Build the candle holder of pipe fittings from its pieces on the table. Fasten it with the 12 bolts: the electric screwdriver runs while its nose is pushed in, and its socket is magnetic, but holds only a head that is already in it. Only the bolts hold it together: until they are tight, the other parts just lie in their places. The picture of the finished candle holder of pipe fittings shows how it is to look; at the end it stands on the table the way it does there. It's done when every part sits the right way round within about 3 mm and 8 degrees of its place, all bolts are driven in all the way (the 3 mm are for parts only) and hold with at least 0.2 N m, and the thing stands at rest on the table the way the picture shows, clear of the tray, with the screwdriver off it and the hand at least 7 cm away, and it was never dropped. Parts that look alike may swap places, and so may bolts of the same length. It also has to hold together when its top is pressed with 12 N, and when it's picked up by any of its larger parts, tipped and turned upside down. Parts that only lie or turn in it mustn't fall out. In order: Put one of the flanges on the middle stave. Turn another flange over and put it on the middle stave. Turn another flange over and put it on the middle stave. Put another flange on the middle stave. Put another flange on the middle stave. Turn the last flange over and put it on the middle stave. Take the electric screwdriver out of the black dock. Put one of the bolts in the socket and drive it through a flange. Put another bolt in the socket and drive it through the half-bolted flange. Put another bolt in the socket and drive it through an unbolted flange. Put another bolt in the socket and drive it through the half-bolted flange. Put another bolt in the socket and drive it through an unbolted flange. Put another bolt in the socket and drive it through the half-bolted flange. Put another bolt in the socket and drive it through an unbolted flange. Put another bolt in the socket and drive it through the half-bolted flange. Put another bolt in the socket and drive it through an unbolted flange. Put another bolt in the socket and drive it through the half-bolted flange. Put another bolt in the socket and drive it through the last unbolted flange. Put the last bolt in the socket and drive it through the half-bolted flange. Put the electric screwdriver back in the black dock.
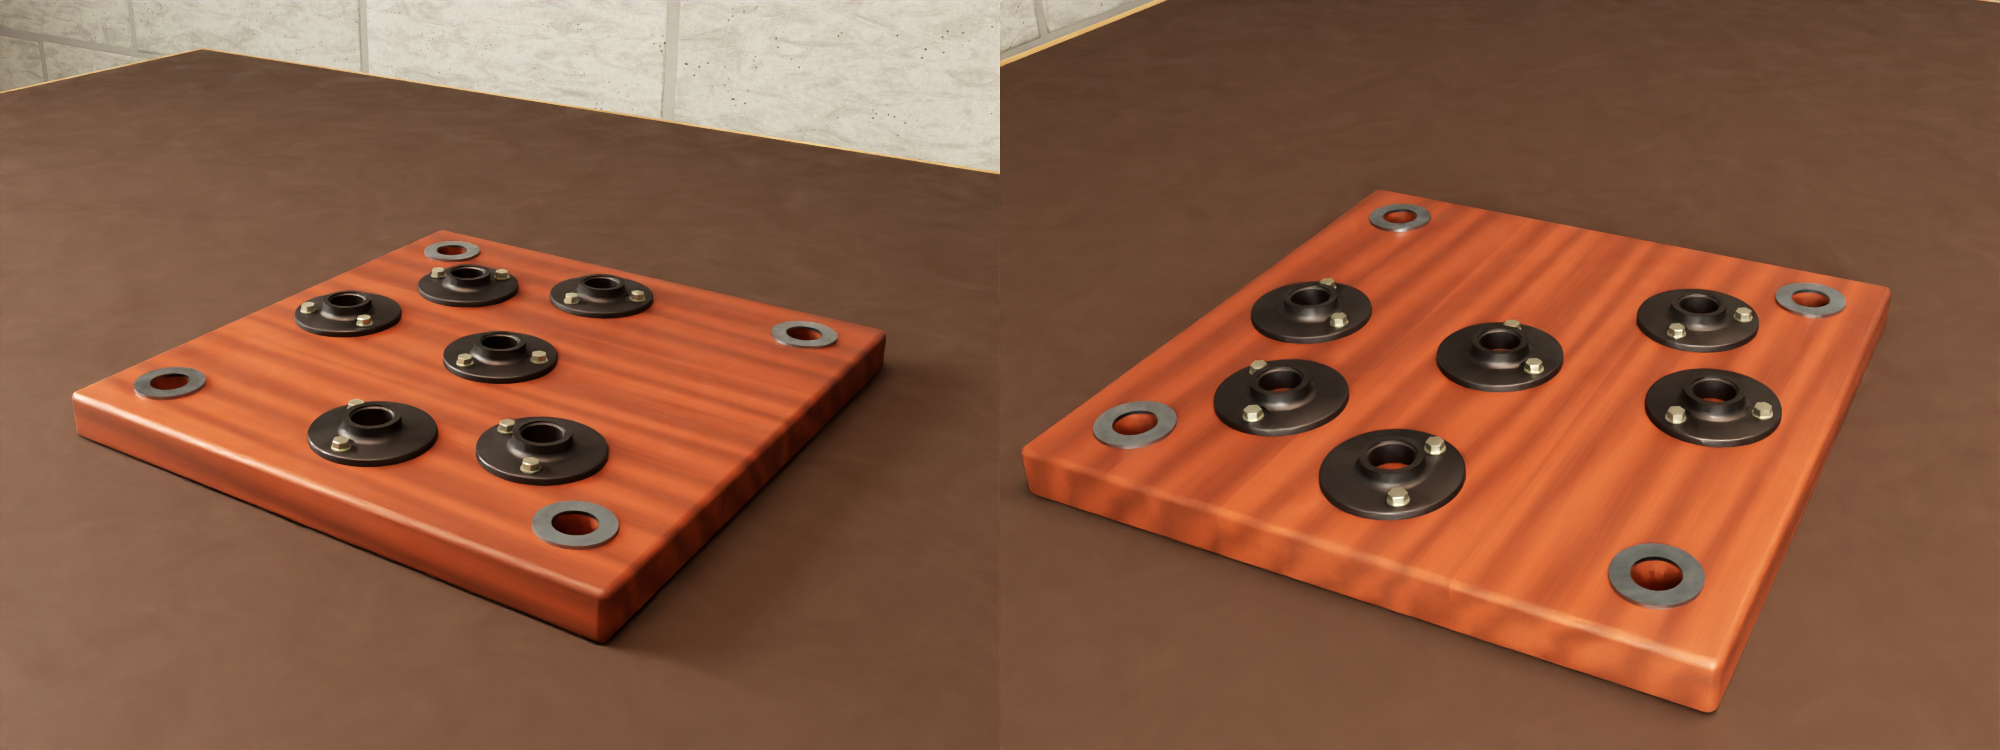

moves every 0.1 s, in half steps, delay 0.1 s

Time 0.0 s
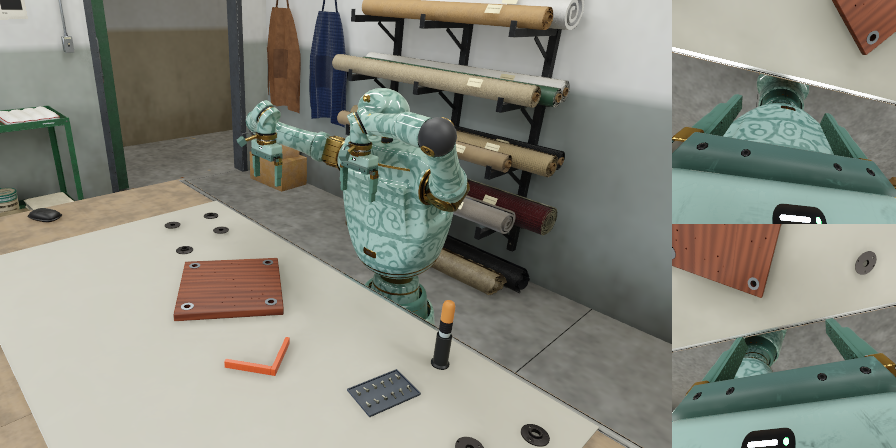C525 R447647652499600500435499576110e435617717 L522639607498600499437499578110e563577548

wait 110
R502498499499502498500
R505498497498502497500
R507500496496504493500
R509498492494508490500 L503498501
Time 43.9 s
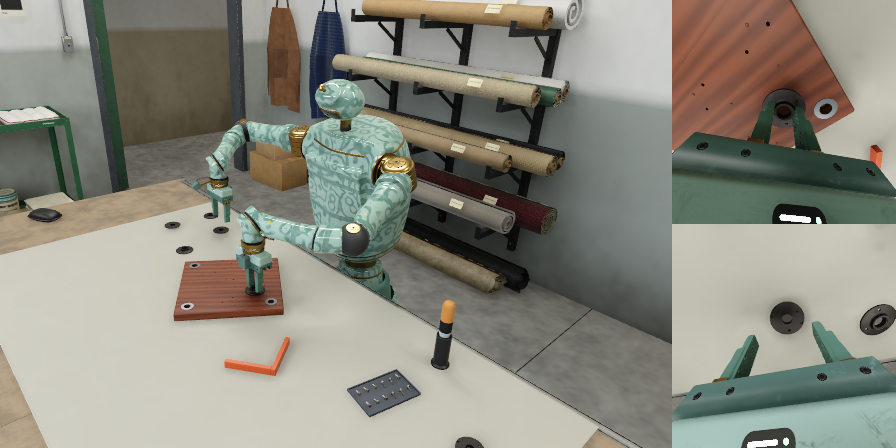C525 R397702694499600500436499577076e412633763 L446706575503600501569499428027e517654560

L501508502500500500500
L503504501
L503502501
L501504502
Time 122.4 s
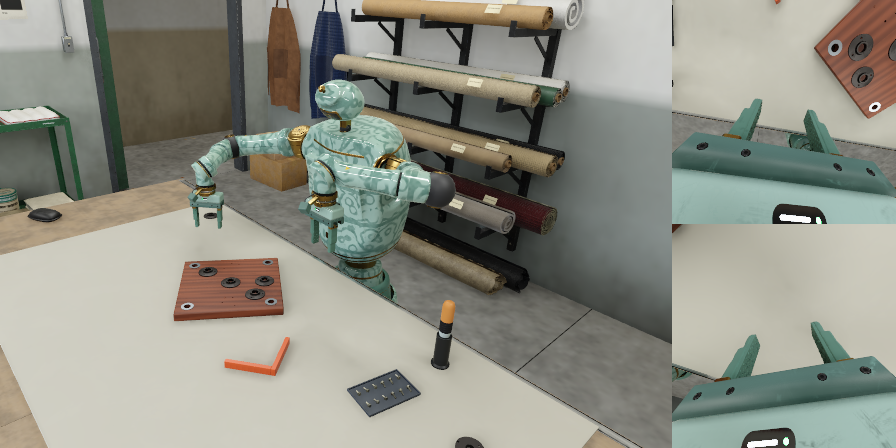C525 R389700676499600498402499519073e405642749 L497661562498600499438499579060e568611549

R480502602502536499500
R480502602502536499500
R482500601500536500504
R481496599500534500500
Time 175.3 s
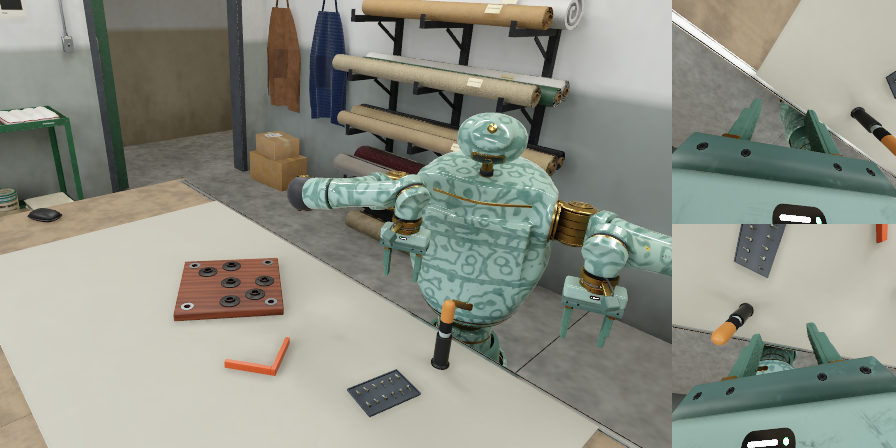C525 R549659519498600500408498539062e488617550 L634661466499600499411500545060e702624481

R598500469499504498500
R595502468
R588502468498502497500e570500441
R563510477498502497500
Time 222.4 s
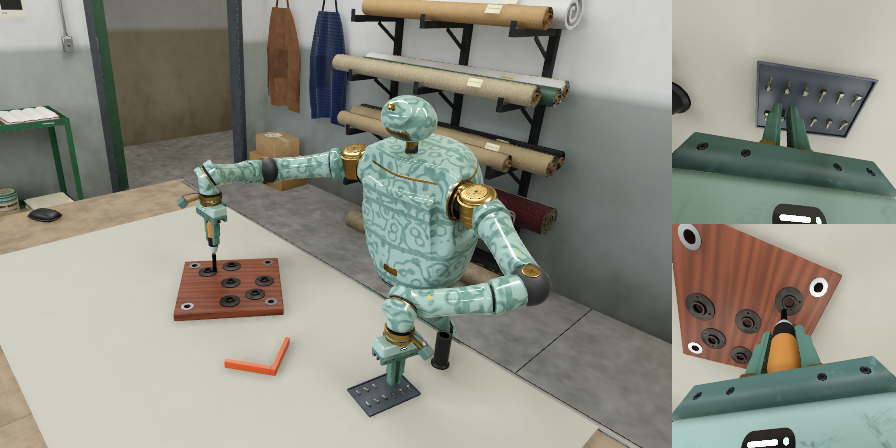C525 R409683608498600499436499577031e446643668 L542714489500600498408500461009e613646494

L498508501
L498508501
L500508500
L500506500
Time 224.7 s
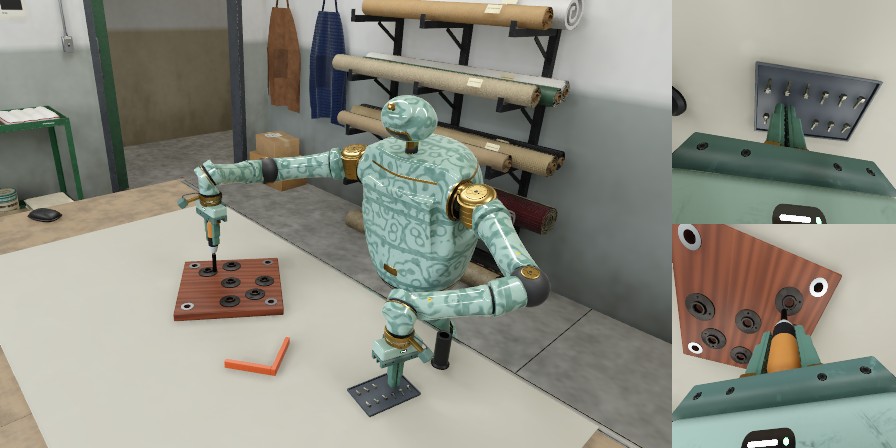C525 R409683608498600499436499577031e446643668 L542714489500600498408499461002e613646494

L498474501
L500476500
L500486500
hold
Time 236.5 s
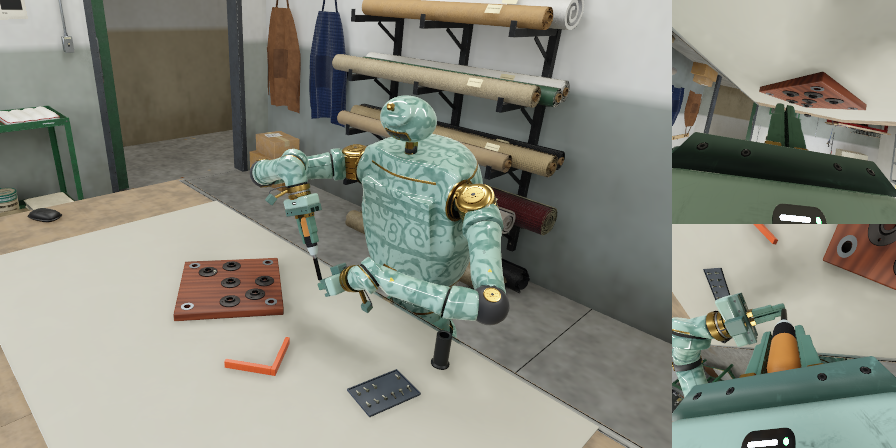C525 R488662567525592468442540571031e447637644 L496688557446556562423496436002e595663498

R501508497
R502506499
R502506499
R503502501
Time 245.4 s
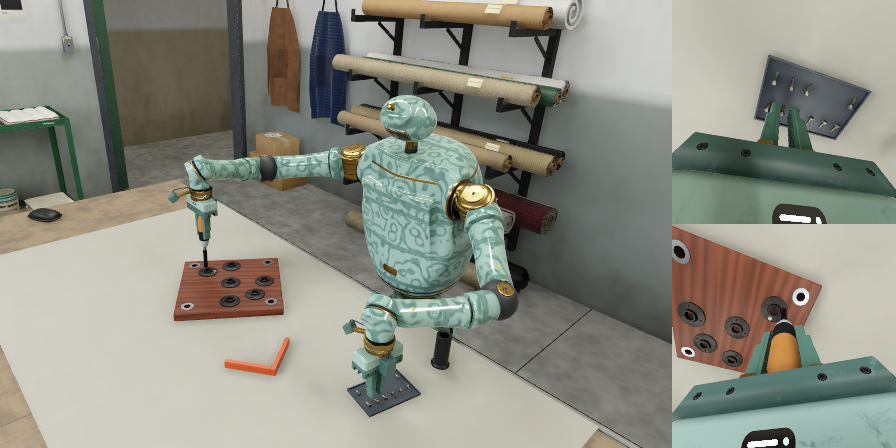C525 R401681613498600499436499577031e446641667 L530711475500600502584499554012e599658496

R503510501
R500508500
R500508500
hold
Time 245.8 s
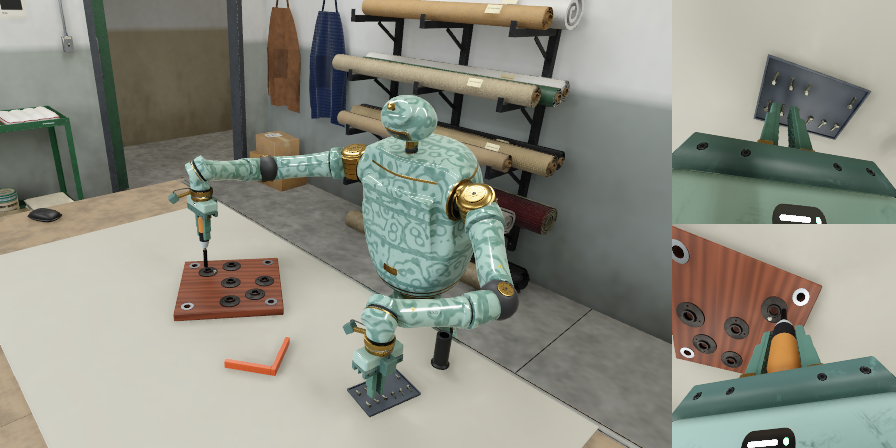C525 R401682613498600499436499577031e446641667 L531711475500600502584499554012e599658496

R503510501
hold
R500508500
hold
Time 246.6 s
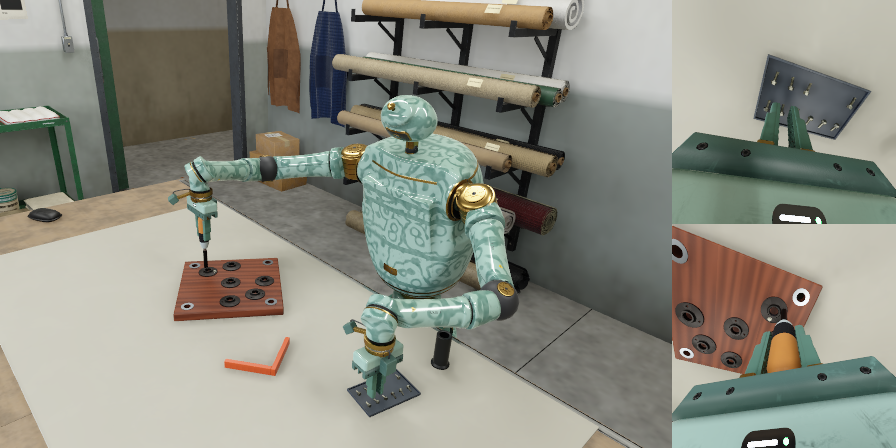C525 R401682613498600499436499577031e445641668 L531711475500600502584499554012e599658496

R502510499
hold
R500510500
hold
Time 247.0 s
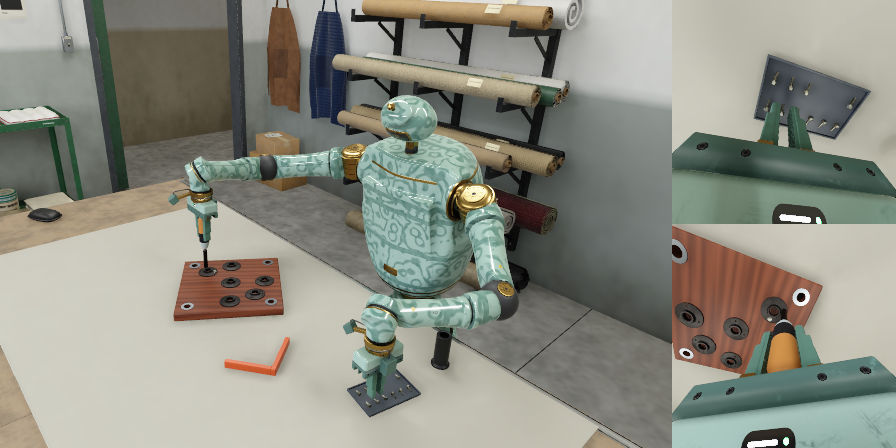C525 R401682613497600500436499577031e445640668 L531711475500600502584499554012e599658496

hold
hold
R503510501
hold
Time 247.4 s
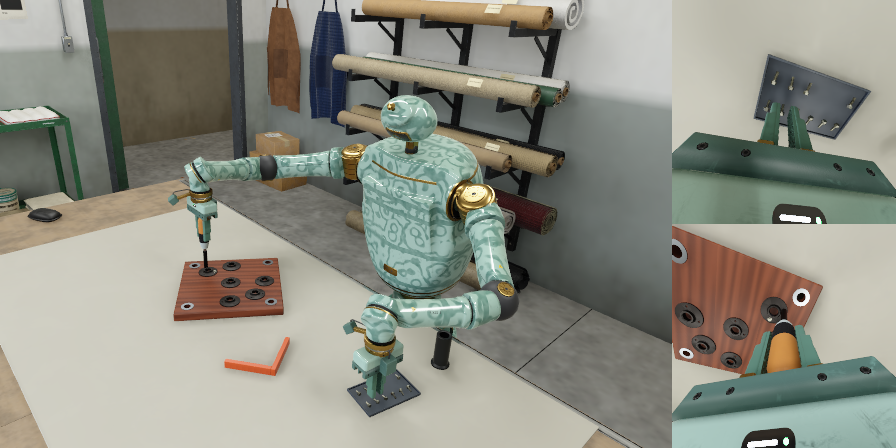C525 R401683613498600499436499577031e445641668 L531711475500600502584499554012e599658496

hold
R500510500
hold
hold
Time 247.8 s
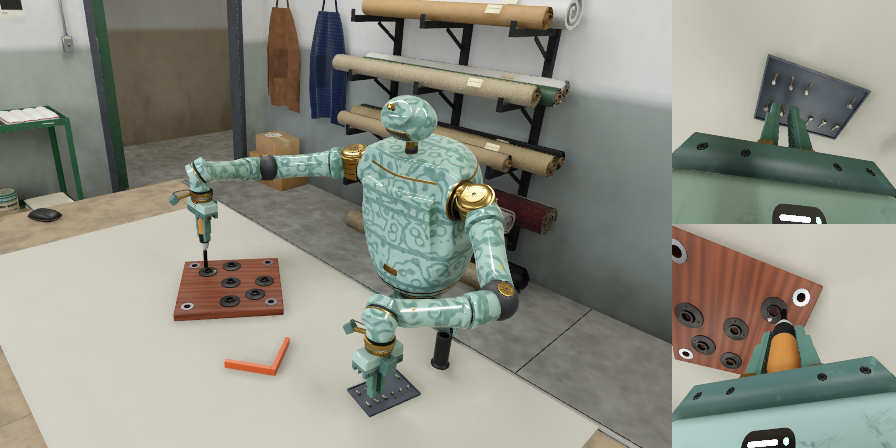C525 R401683613498600499436499577031e445641668 L531711475500600502584499554012e599658496

R502510499
hold
hold
R501510502
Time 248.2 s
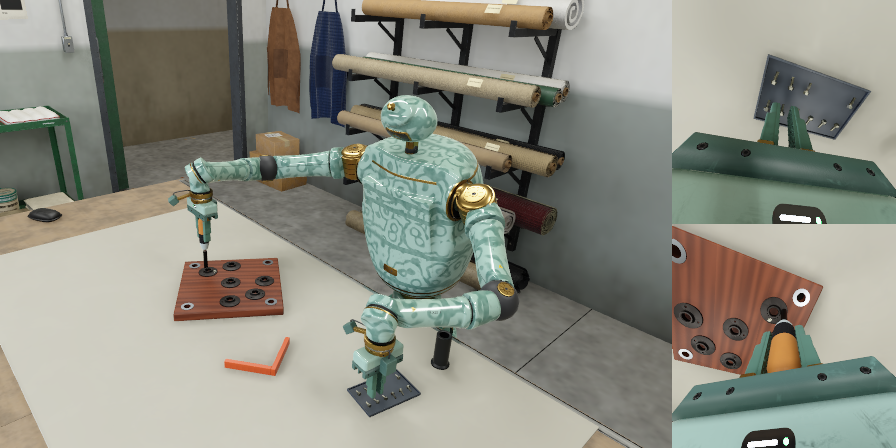C525 R401683613497600500435499576031e445641668 L531711475500600502584499554012e599658496

hold
hold
hold
hold
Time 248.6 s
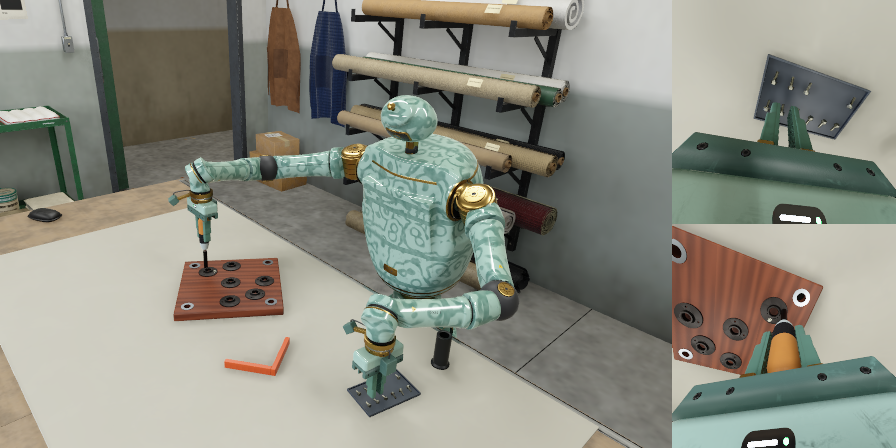C525 R401683613497600499436499577031e445641668 L531711475500600502584499554012e599658496

hold
hold
hold
hold
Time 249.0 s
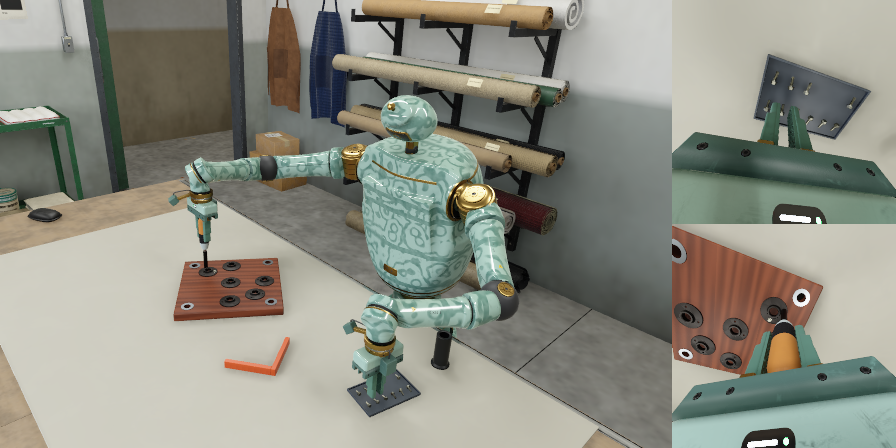C525 R401683613497600499436499577031e445641668 L531711475500600502584499554012e599658496

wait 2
L500500500500500500503
L500502500
L500506500500500500494
L500508500
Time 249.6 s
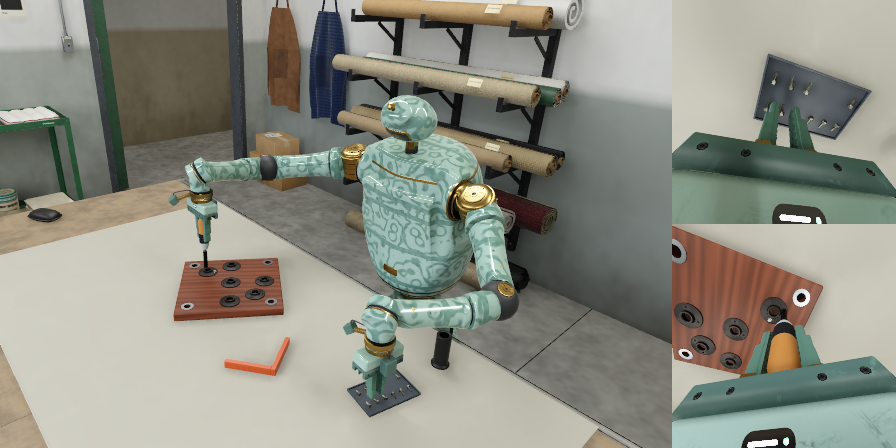C525 R401683613497600499436499577031e445641668 L531711475500600502584499554015e599658496

L500508500500498500500
L500508500
L500508500
L499508503
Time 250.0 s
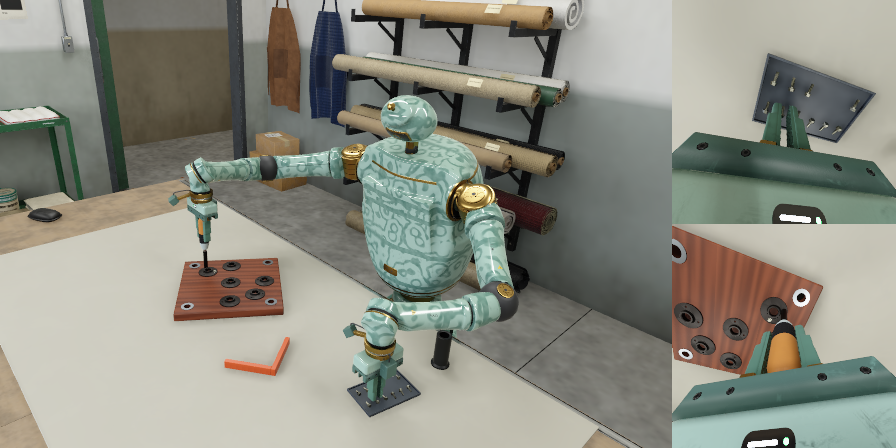C525 R401683613497600499436499577031e445641668 L531713474500600502584499555009e599659497

L499508503
L498508501
L498508501
L498508501
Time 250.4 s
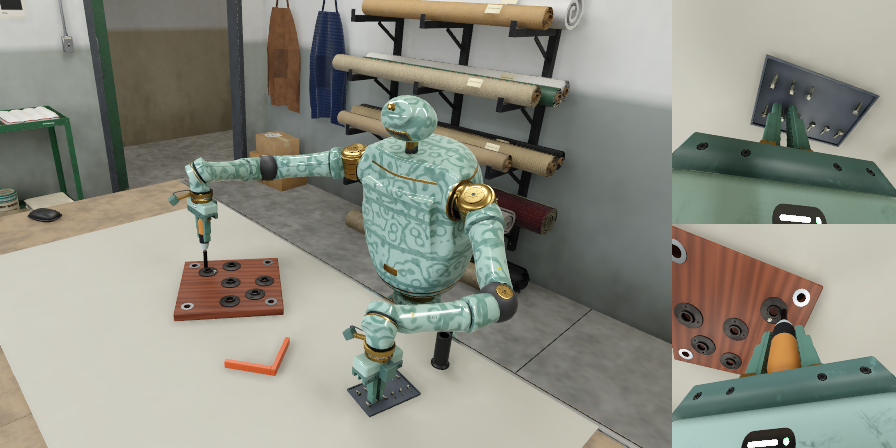C525 R401683613497600499436499577031e445641668 L531715475500600502584499555009e599660497

L500506500
R502512499 L500500500
hold
hold
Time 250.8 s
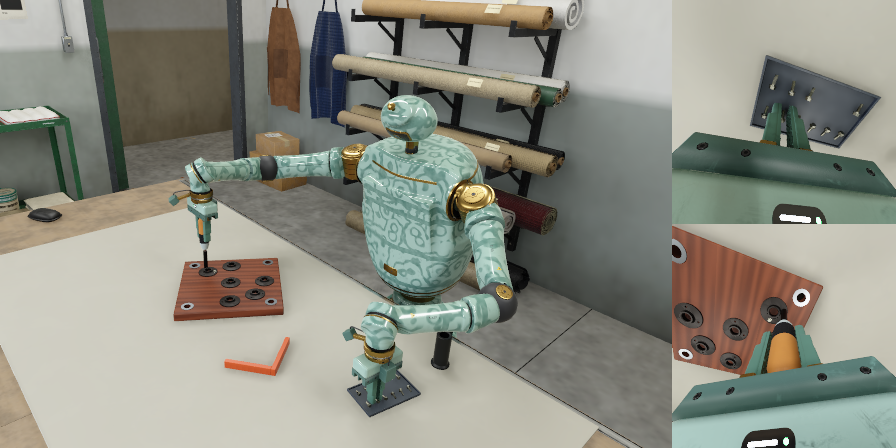C525 R401683613497600499436499577031e445641668 L531715475500600502584499555009e599660497

hold
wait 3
L500500500500500500491
hold
hold
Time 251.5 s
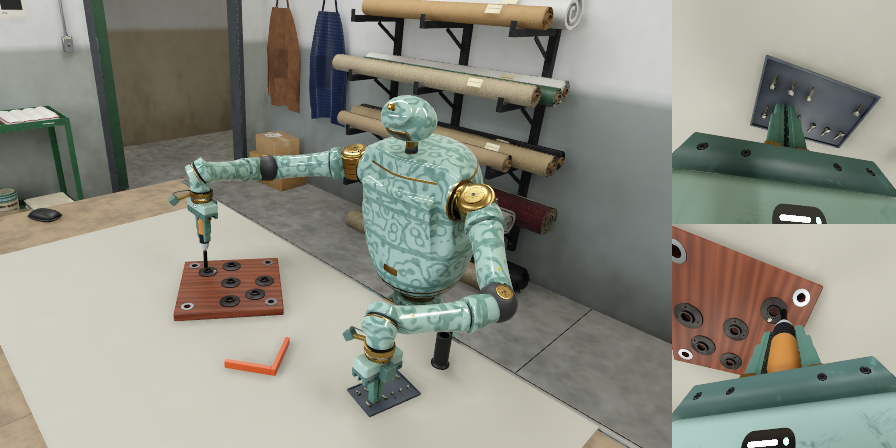C525 R401683613497600499436499577031e445641668 L531715475500600502584499555002e599660497

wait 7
L498492501
L498480501
L499474498
L499472498
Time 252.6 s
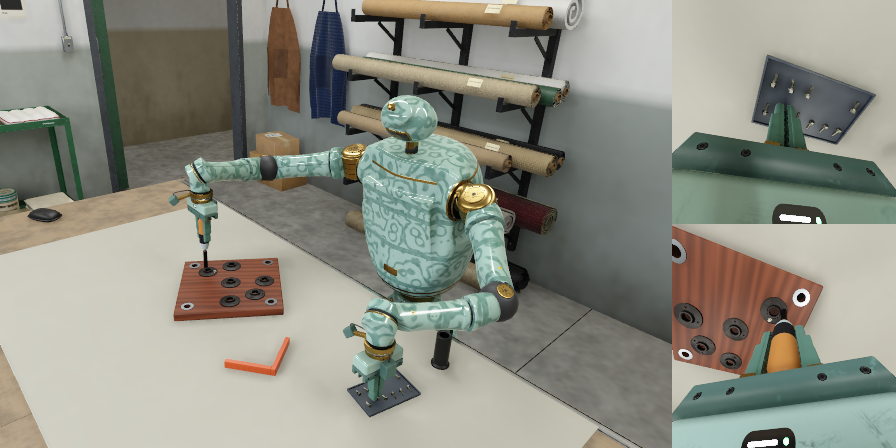C525 R401683613497600499436499577031e445641668 L531712475500600502584499555002e599659497

L500480500
L500490500
hold
hold
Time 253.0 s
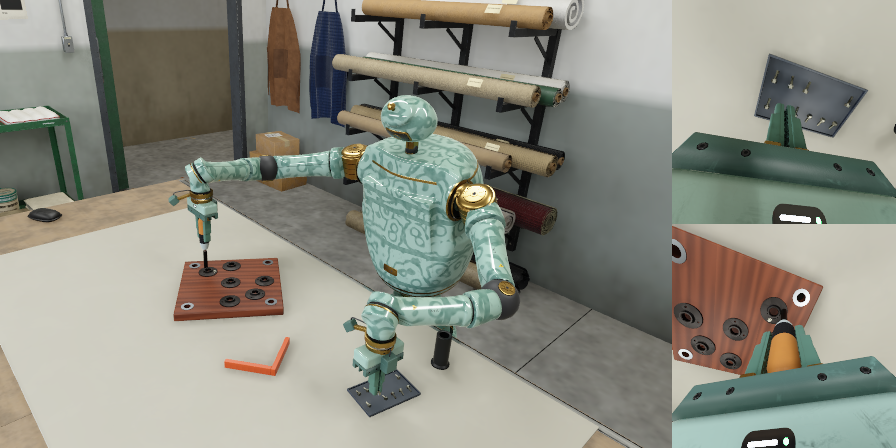C525 R401683613497600499436499577031e445641668 L531709475500600502584499555002e599657496

hold
hold
hold
L498500501
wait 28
R500502500 L500490500
R500484500 L500472500
R503466501 L495462515504484502500
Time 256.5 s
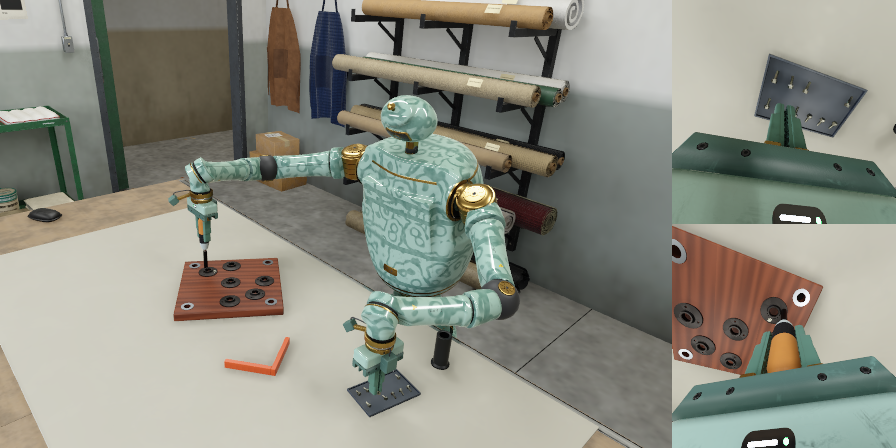C525 R401683613498600499436499577031e445641668 L531708475500600502584499555002e599657496

R503448501 L484464540511456507500
R518444494497500499500 L475472561519432510500
R542450480495500496500 L468480576527416510500
R564458470494500494500 L466488585535408508500
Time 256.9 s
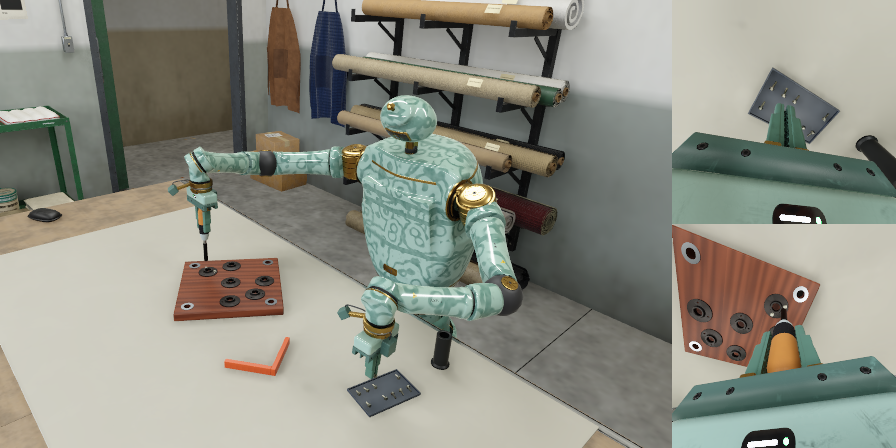C525 R404672611498600498436501577031e445635669 L526701485492599510557496582002e600653494

R580466463493500492500 L467490586538406506500
R591472458490500490500 L465488587542406501500
R593476457490500490500 L464486586545408494500
R594478455490500490500 L465486587549410492500
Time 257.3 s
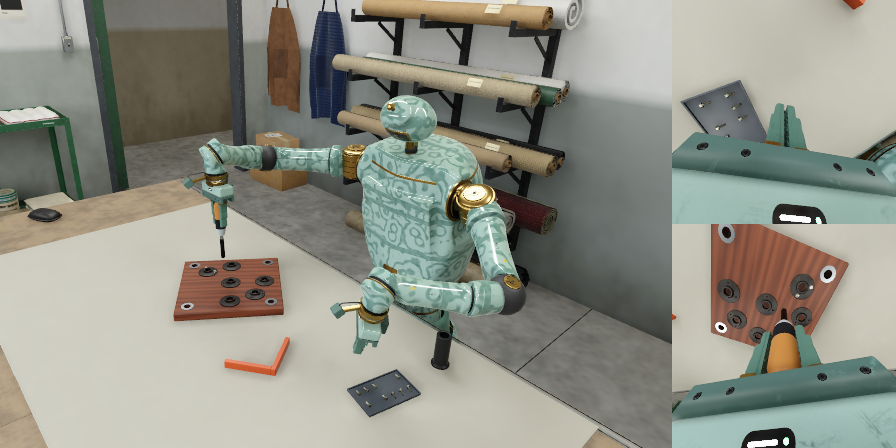C525 R422666603504600491436509576031e445631670 L518698504477594527490470595002e601653494

R595478449490500490500 L466488589551412489500
R595476449490500490500e498498476 L468488588555414484500
R595472452490500490500 L465484587559418482500
R594474455490500490500 L462484587561420478500
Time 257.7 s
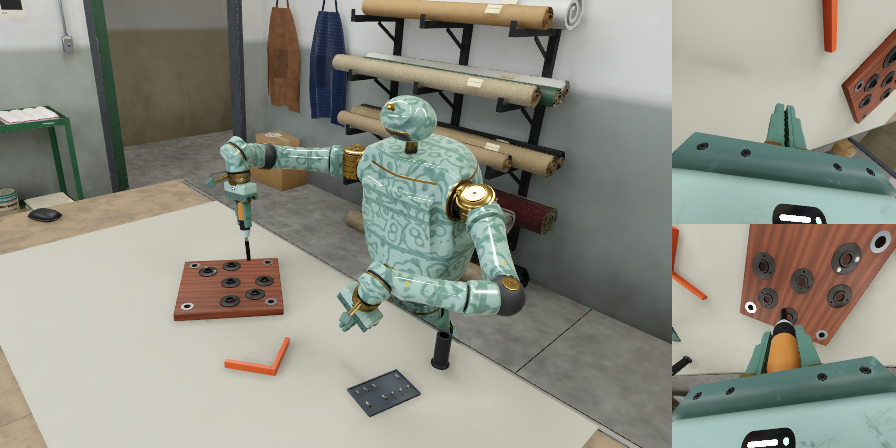C525 R440662593509598485437518576031e445630668 L511695521465585539438447558002e601654495

R591474454490500490500 L463484588564424474500
R589474450490500490500 L465484587566428471500
R588472449490500490500 L467482586567434468500
R588470449490500490500e503496450 L471484577564444470500
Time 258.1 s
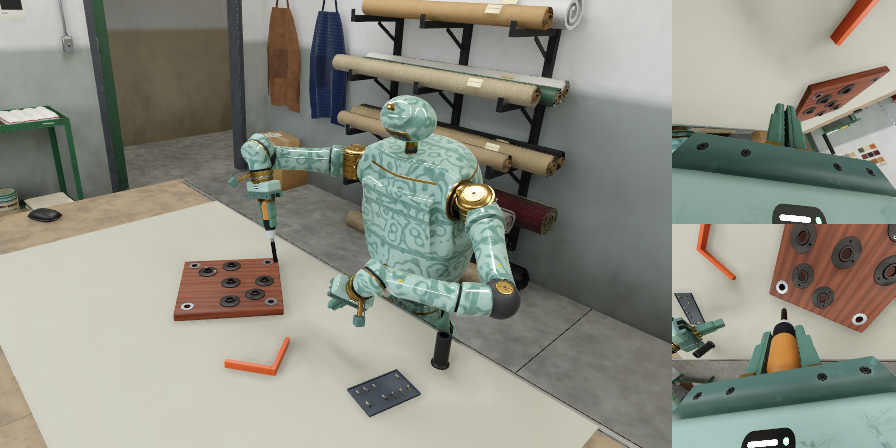C525 R462656581517596477439528574031e444628658 L502691543452569554412457479002e598658496

R587472451490500490500 L479486563554454473500
R582480457491500492500 L485490550542466480500
R569492464492500493500 L488492535529478486500e492520507
R549506474493500495500 L491494524520488491500
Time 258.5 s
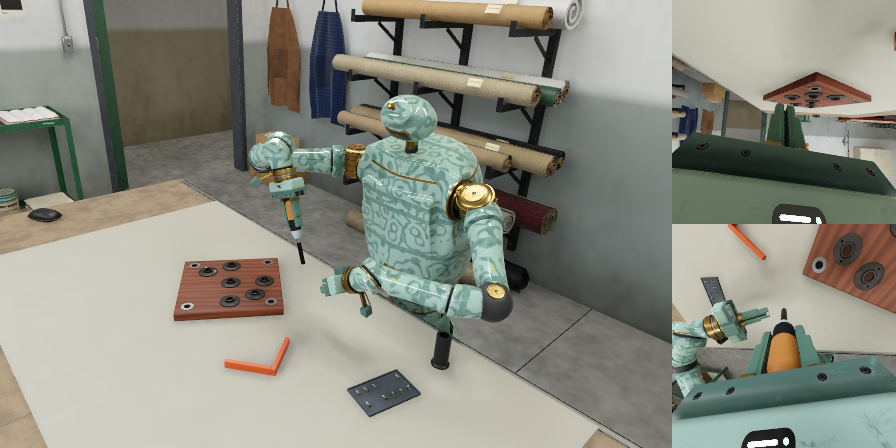C525 R480651571523593471441537572031e446627648 L497689555446557562420488441002e596662498

R528518484 L495496515511492496500
R514520492 L498496508505494497500
R507516496499500498500
R503508498
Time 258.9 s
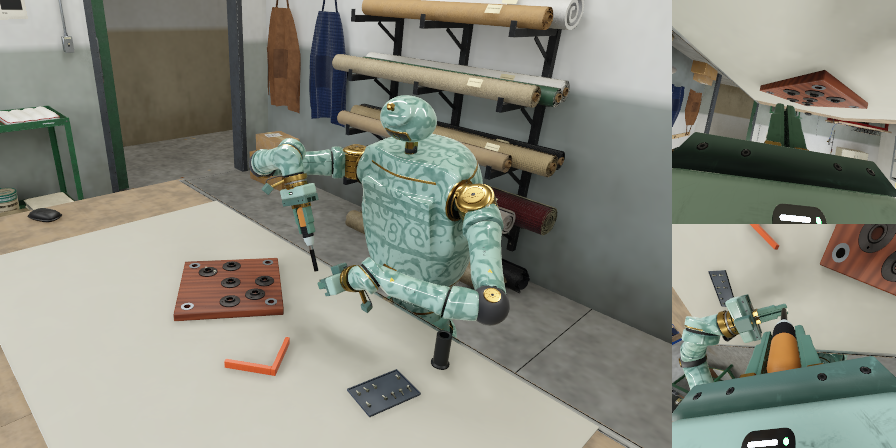C525 R486656568524592469442540571031e446631646 L496688558445555563423496436002e595663499

L500500500
hold
hold
R501498502
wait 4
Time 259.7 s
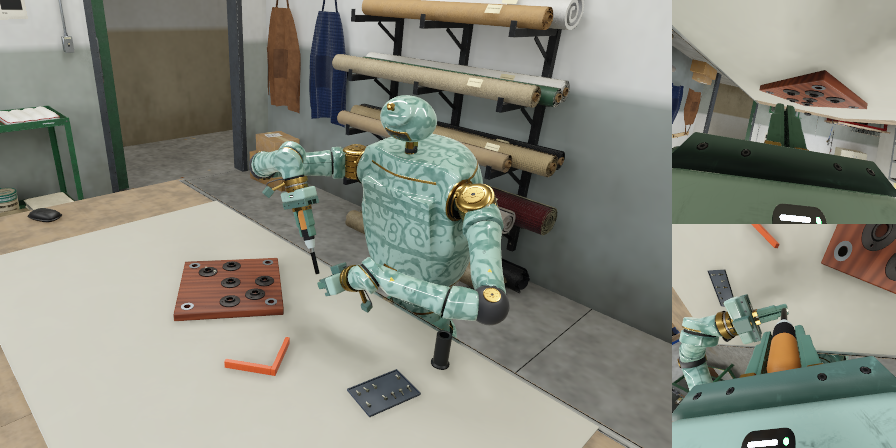C525 R486656568525592468442540571031e446631646 L496688558445555563423496436002e595663499

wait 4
R501500502
R505506501
R508512502
R507514505
R507512505
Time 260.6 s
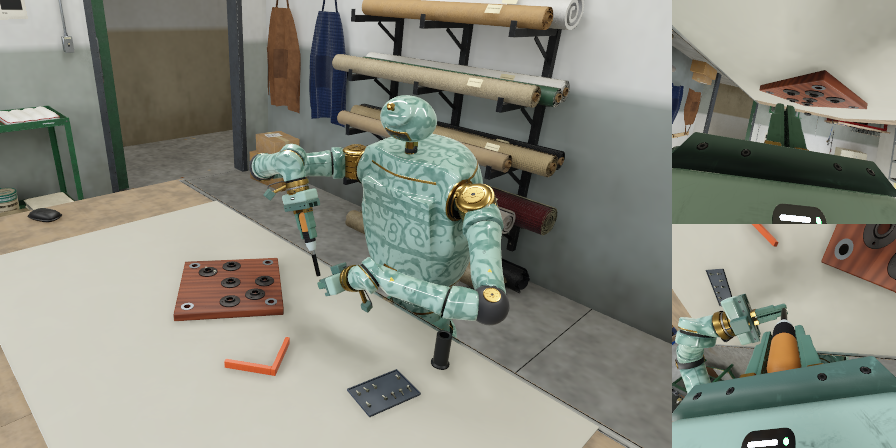C525 R487659568525592468442540571031e446633646 L496688557445555563423496436002e595663499

R506508503
R503506501
R503506498
R503504498
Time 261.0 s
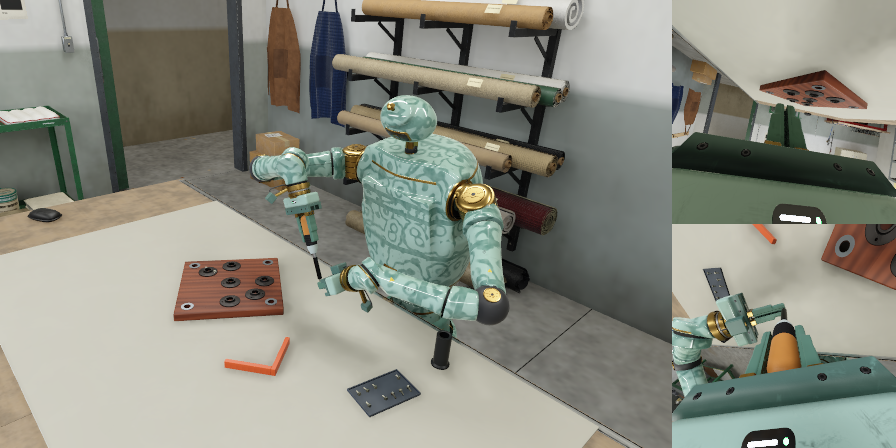C525 R488661568525592468442540571031e446634646 L496688558445555563423496436002e595663499

R504504500
R503504501500498500500
R502504499
R502506499 L500496500
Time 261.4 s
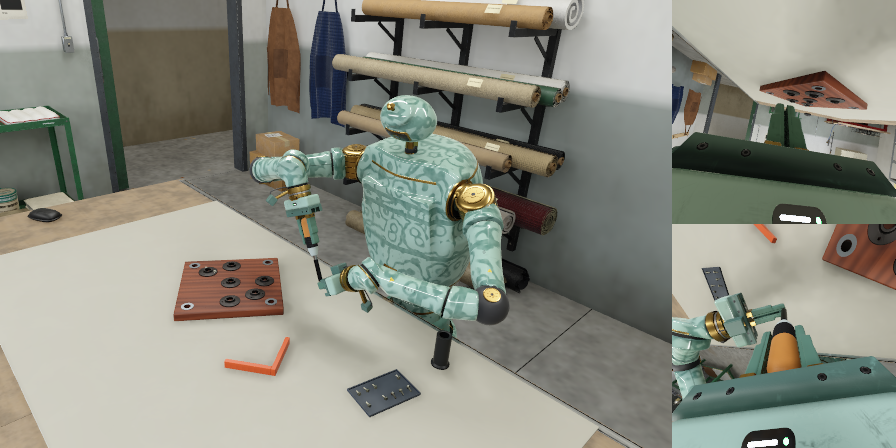C525 R488662568525592468441540570031e446635646 L496688557445555563423496436002e595663499

R502506499
R502506499
R503506498
hold
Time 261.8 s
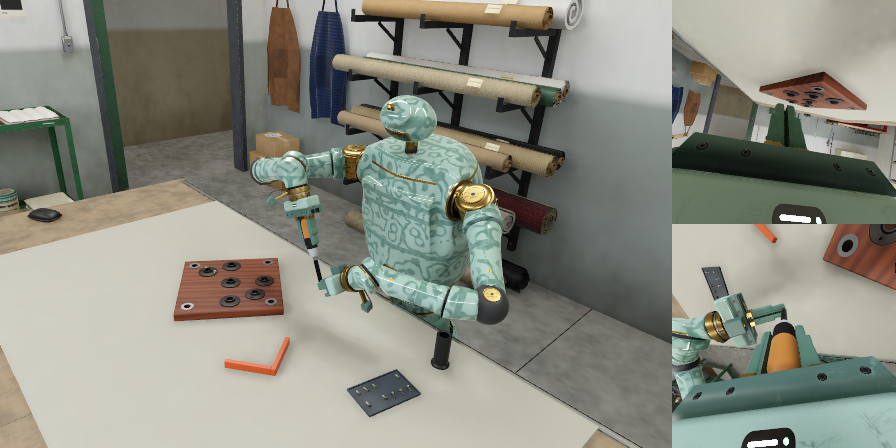C525 R488663567525592469441540570031e446635645 L496688557445556562423496436002e595663498

R504506500
R503504501
R499496503
R498490504
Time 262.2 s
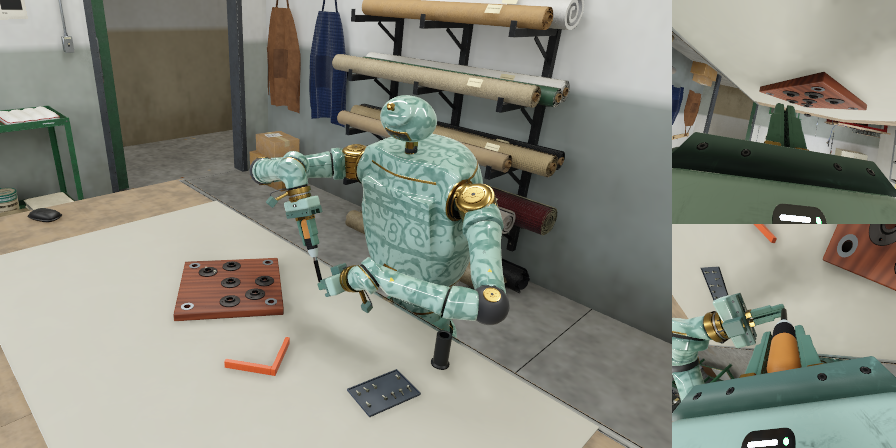C525 R488663568525592469441540570031e446635646 L496688557445555563423496436002e595663498

hold
hold
hold
hold
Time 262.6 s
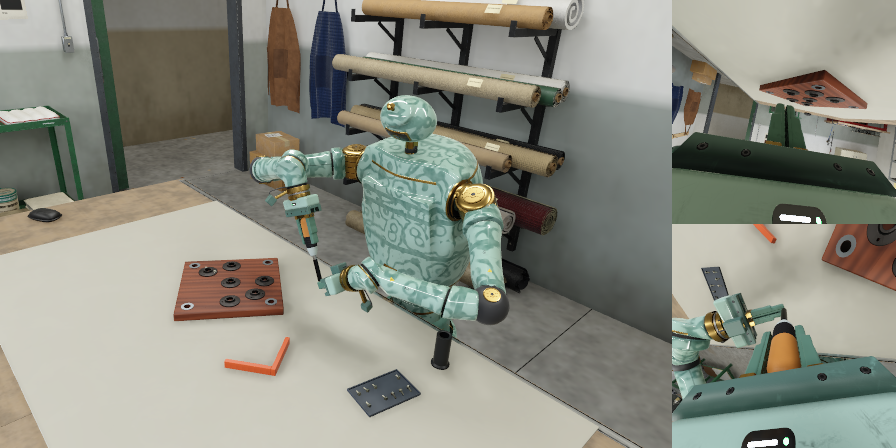C525 R488662568525592469441540570031e446635646 L496688557445555563423496436001e595663499

hold
hold
hold
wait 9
R501498502 L501500502500500500515
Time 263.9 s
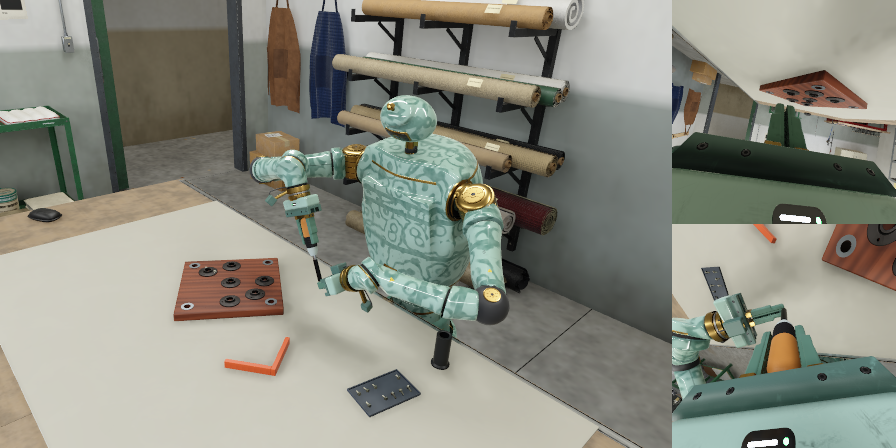C525 R488662568525592469441540570031e446635646 L496688557445555563423496436002e595663499

R501496502 L501500502500500500512
hold
R501496502
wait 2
R499488505
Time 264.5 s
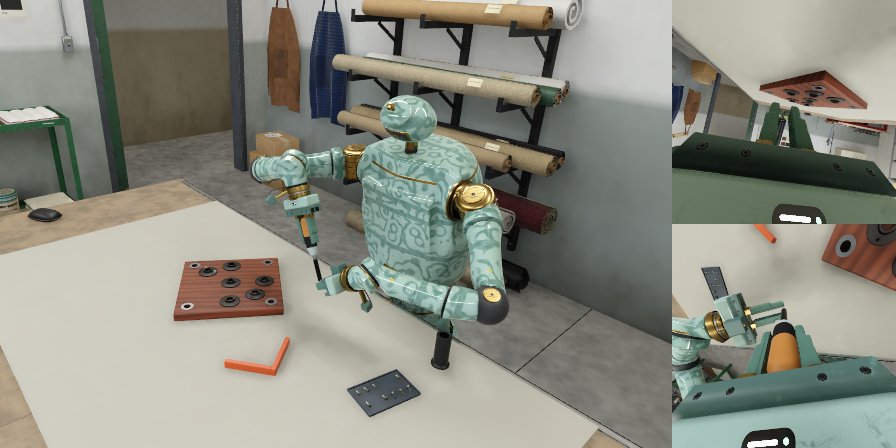C525 R488662568525592469441540570031e446635646 L496688558445555563423496436014e595663499

R493468511e499488505
R476466523503500501500 L507500492497502499500
R454482536506500503500 L514504473493502495500
R436498549509500508500 L526508450485502490500
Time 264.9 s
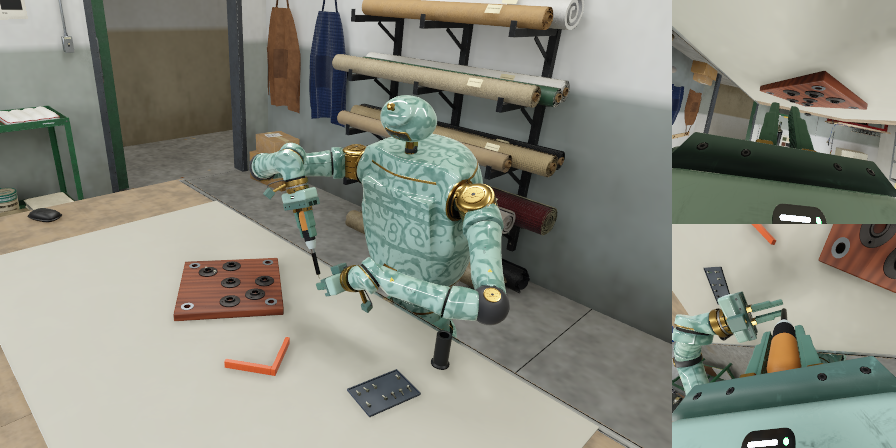C525 R485657571525592470441539571031e445632648 L496688557445556563423496437014e595663498

R425512558511500512500 L544512428476504486500
R419520563511500512500 L552514414472504484500
R419520568513500511500 L553518409472506484500
R417520569513500511500 L552518407471506482503
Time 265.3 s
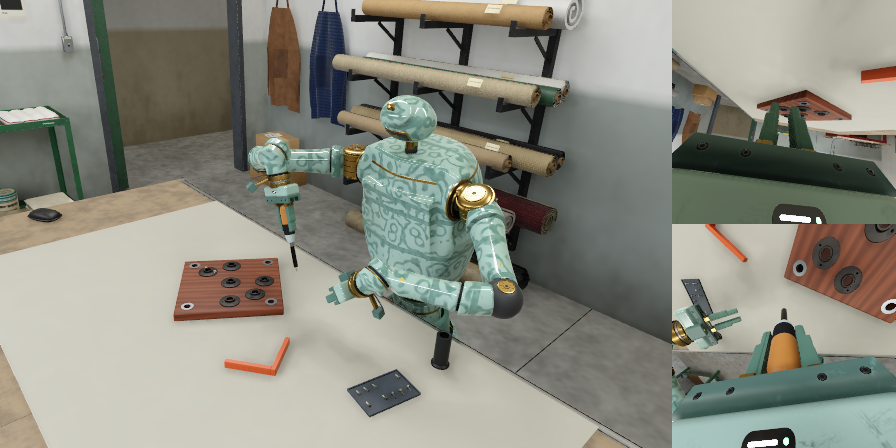C525 R467660585517596478438528573031e444630664 L506691539454572552421493440014e604653495

R417520564513500511500e503506549 L552514407473506481500
R418522562514500513500 L552514407472508479496
R418520562514500513500 L551514405472508479500
R417522564511500512500 L552512407473506481500
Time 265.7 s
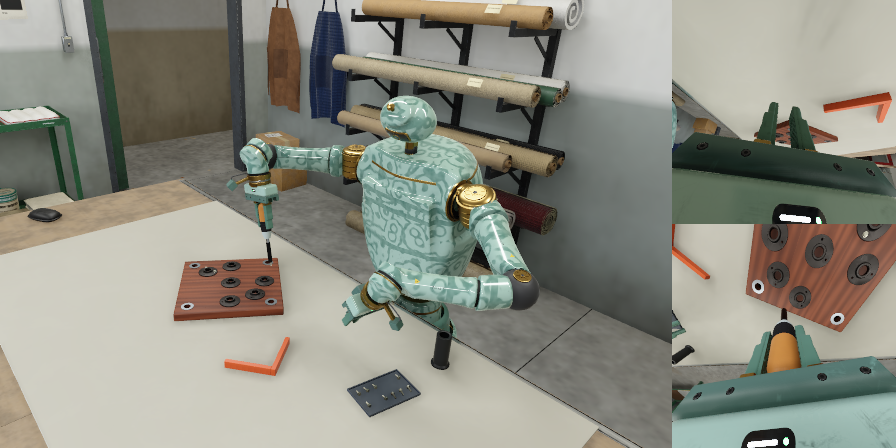C525 R450664597510599486437517575031e445631672 L516695521465585540417492445013e608648493

R418524566511500512500 L558512409472506479500
R424526560513500511500 L558512409472508479500
R434524550510502510500 L556512405472508479500
R456522535508500509500 L557514402472508479503
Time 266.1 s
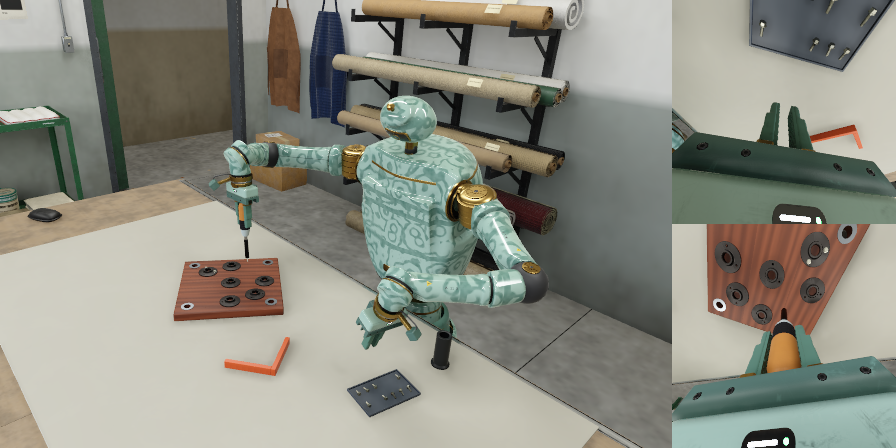C525 R431670612501600496436504577031e447633681 L529698498482596520413494452013e612643493

R480522521506500506500 L555514403472508479500
R493520508 L548522419477506481496
R499514503 L535534445482504485500
R501508502 L520538470487504489500
